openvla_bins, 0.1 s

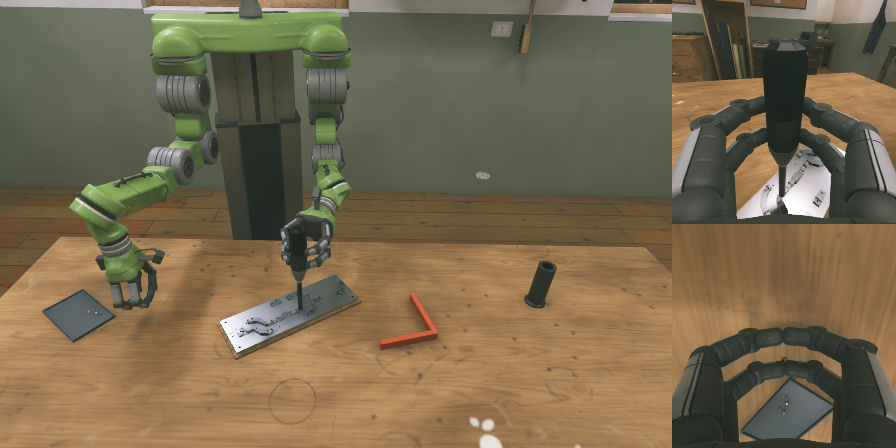R -439 177 953, 9 83 55, 2 55 -84, 0, tips 18 -7 130, 18 6 130, -18 7 131, -18 -6 130. L -79 67 888, -29 61 -74, -96 -17 23, 27, tips 19 21 146, 18 -22 146, -18 -21 145, -18 21 146. Base. Camera 717, 1 -84 -55

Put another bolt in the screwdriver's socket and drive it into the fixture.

132 128 128 128 138 135 0 128 128 128 128 128 128 128 128 128 128 128 128 128 128 128 128 128 128 24 128 128 128 128 128 128 128 128 128 128 128 128 128 128 128
